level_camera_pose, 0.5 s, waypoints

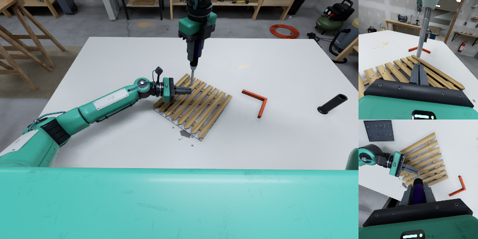R 55 312 459, 0 100 1, 79 -1 61, 29. L 45 493 454, 98 17 8, 8 0 -100, 2. Base. Camera 600, 0 86 52, 100 0 0
R514578365500600501579499561029 L511623363598517508508500400002 B500500500

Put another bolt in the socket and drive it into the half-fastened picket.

R514580364500600500578500563000 L511623363598517508508500400000
